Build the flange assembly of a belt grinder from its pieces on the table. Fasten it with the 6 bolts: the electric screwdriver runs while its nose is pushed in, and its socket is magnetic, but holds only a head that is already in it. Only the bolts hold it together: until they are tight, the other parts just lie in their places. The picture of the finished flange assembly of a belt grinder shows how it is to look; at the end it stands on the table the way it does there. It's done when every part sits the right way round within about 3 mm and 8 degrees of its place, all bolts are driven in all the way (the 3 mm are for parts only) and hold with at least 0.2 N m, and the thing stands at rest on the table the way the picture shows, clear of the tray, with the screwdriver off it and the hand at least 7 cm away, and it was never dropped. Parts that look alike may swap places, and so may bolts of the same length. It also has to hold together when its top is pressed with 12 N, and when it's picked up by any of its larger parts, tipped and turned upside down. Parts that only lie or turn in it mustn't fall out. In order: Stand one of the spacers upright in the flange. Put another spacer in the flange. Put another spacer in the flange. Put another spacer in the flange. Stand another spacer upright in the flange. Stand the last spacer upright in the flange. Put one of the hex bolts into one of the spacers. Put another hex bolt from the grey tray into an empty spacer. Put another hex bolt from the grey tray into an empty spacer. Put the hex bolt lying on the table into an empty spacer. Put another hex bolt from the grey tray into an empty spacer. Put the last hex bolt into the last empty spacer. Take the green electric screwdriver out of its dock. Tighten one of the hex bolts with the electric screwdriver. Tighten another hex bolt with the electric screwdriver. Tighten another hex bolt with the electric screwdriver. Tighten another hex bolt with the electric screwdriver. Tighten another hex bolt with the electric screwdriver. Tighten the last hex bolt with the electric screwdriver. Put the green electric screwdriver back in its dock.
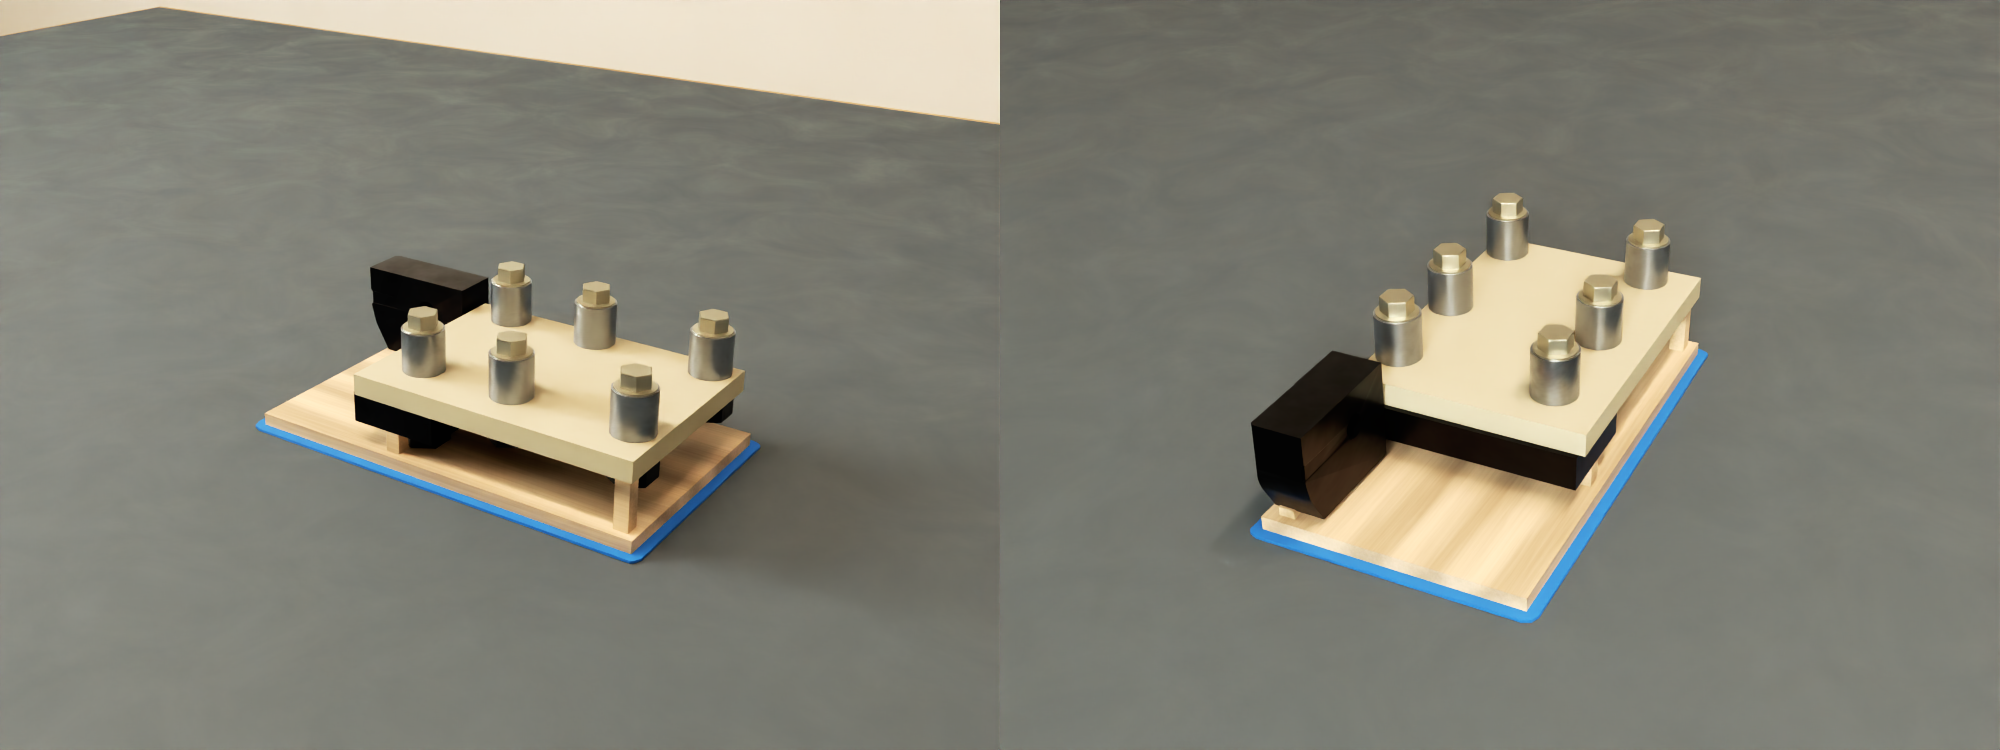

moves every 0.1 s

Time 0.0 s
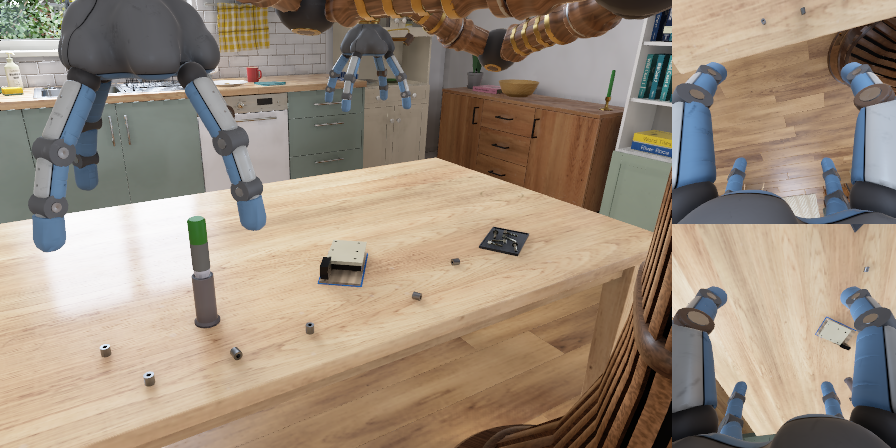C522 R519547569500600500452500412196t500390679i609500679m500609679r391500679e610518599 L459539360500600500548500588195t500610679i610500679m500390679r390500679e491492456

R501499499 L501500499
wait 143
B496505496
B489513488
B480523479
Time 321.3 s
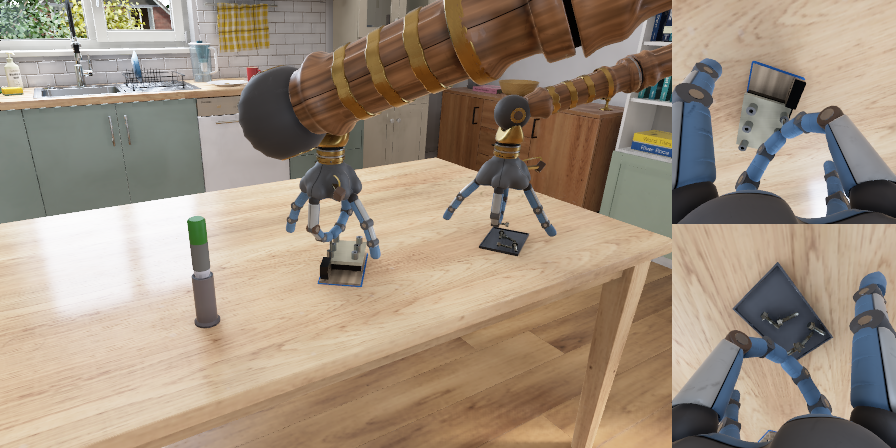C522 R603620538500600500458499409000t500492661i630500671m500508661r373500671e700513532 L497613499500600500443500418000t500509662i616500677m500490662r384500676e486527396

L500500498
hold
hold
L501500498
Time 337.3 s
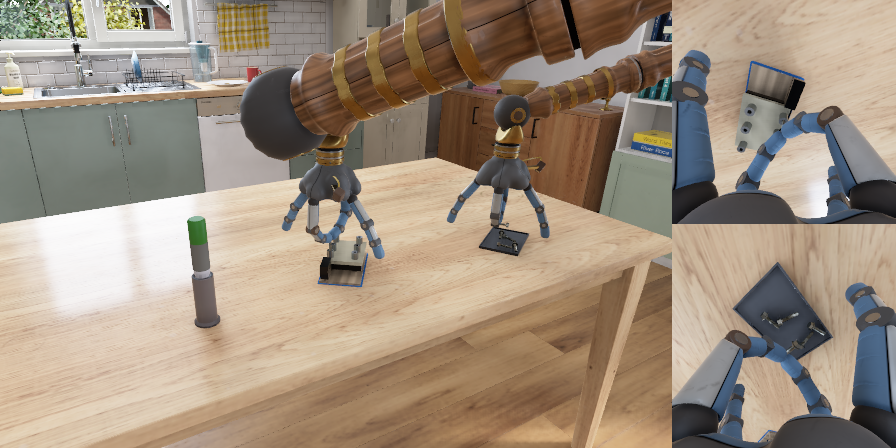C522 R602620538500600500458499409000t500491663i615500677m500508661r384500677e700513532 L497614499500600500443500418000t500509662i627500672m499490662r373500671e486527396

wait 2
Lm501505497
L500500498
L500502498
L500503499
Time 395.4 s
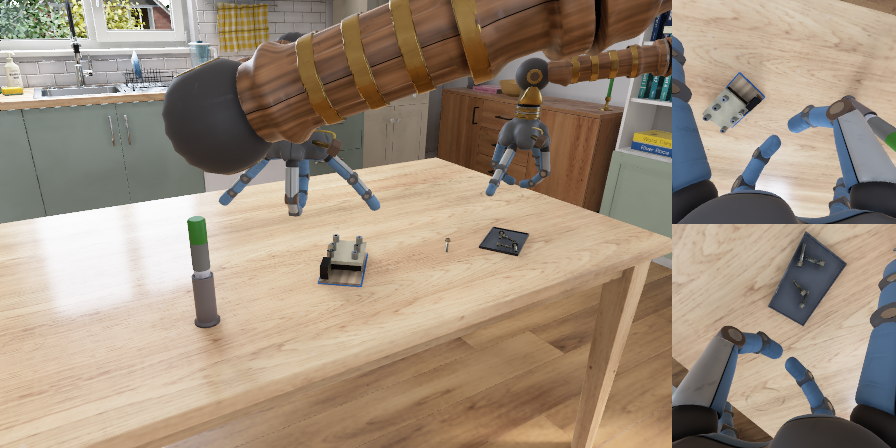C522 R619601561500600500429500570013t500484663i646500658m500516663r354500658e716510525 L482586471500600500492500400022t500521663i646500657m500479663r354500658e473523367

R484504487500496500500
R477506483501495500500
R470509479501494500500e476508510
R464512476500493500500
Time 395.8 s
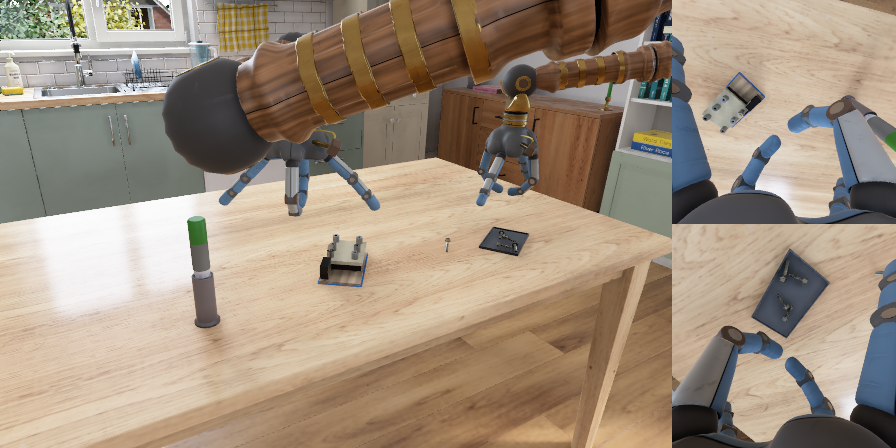C522 R608605553500600500423500564013t500484663i646500658m500516663r354500658e709513528 L482586471500600500492500400022t500521663i646500657m500479663r354500658e473523367

R461513475500493500500
R461512473500493500500e465511511
R462512472500492501500
R461513472500492501500
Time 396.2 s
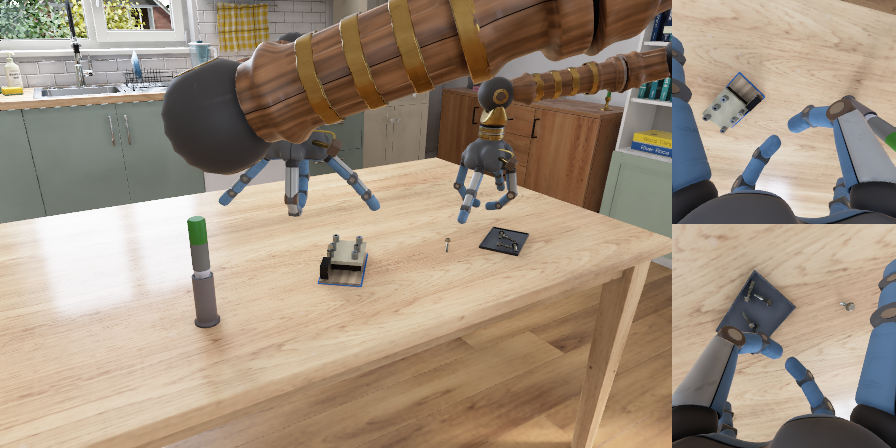C522 R591611542500600500416500555013t500484663i646500658m500516663r354500658e695518532 L482586471500600500492500400022t500521663i646500657m500479663r354500658e473523367

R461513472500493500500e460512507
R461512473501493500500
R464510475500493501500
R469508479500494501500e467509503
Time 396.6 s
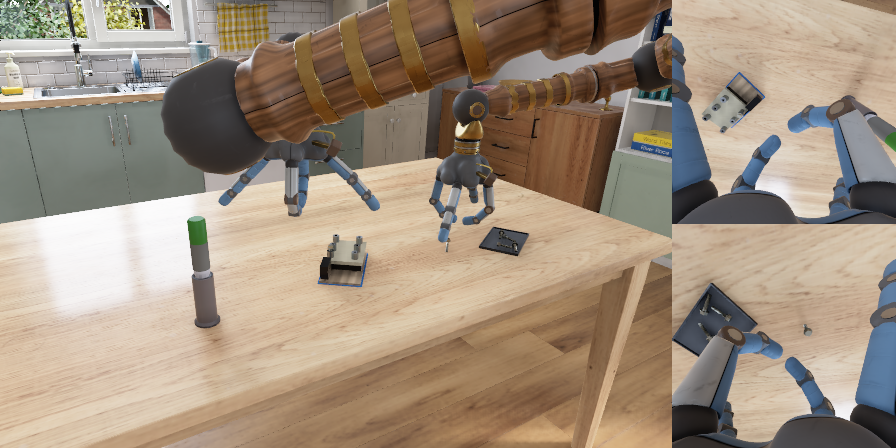C522 R575617531501600500411501546013t500484663i646500658m500516663r354500658e679523534 L482586471500600500492500400022t500521663i646500657m500479663r354500658e474523367

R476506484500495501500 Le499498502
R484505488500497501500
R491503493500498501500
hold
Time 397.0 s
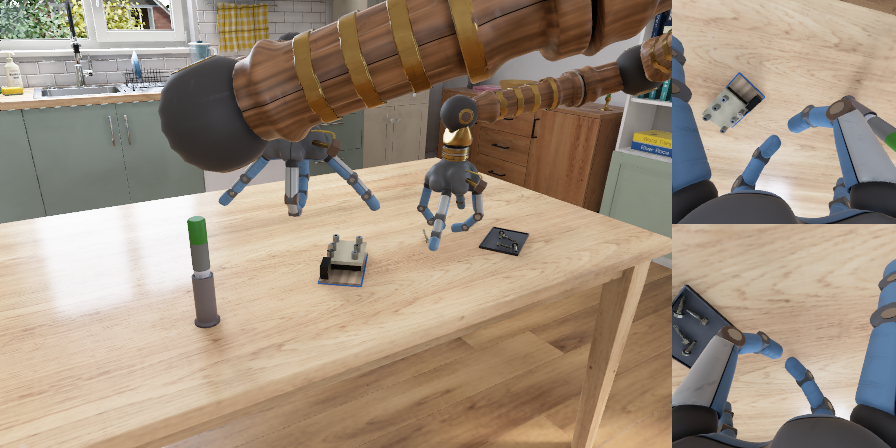C522 R569619527500600500409500542013t500484663i646500658m500516663r354500658e671525535 L482586471500600500492500400022t500521663i646500657m500479663r354500658e473522367

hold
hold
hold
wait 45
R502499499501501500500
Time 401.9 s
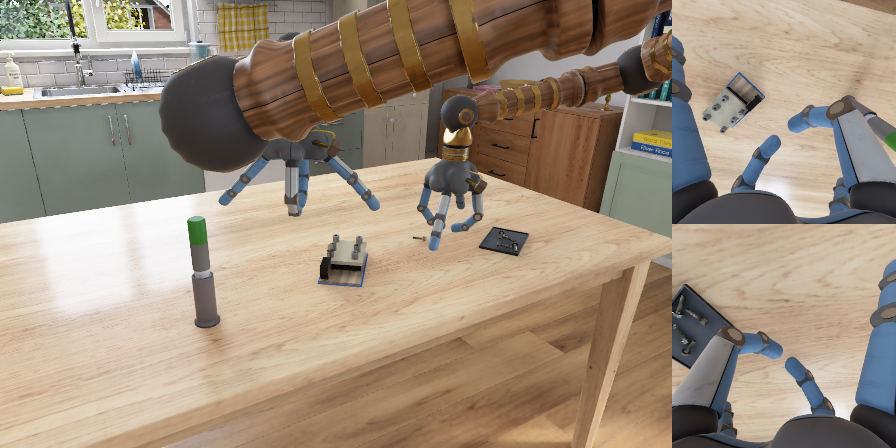C522 R569619527500600500409500542013t500484663i646500658m500516663r354500658e671525535 L482586471500600500492500400022t500521663i646500657m500479663r354500658e473522367

R505500499501505500500
R510500499500510500500
R517500499500515500500
R523499500500520500500e520507494
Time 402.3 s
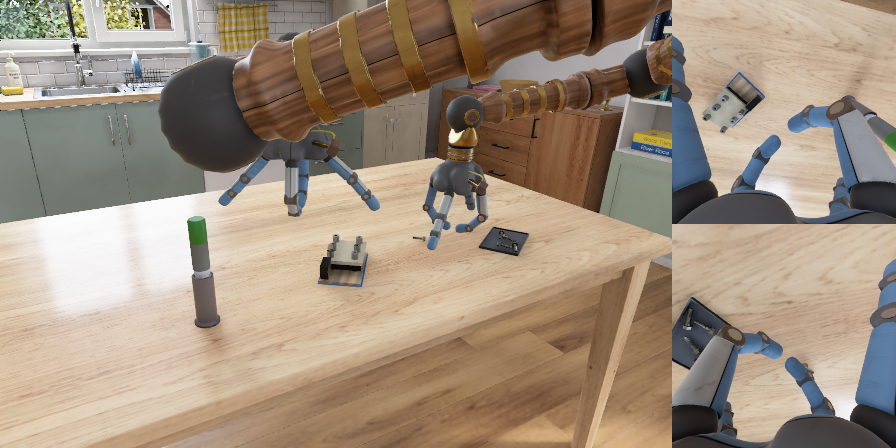C522 R573619527500600501416499554013t500484663i646500658m500516663r354500658e675527533 L482586471500600500492500400022t500521663i646500657m500479663r354500658e473522367

R528499499500524500500
R531499499500527500500
R532499500500529499500
R532499500500529499500e528511486
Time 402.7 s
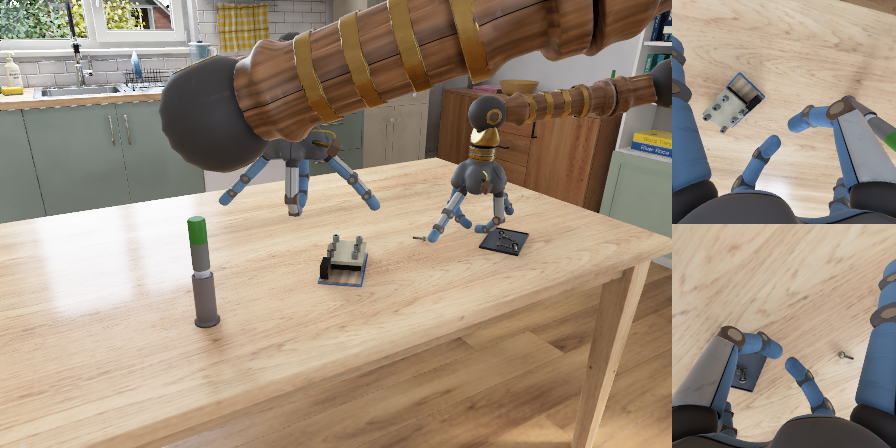C522 R586619527500600501444500583013t500484663i646500658m500516663r354500658e689532528 L482586471500600500492500400022t500521663i646500657m500479663r354500658e473522367

R532499500500528500500
R532499500500528500500
R531499500500528499500e527511482
R530499500499527499500
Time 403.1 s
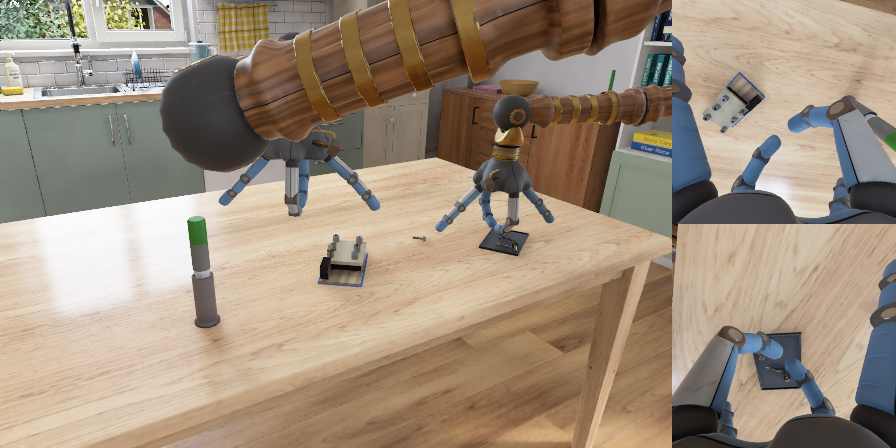C522 R600619528500600501485499599013t500484663i646500658m500516663r354500658e704537520 L482586471500600500492500400022t500521663i646500657m500479663r354500658e473522367

R527499500500524500500
R522499500500519499500
R515499500500513499500
R509499500500508500500
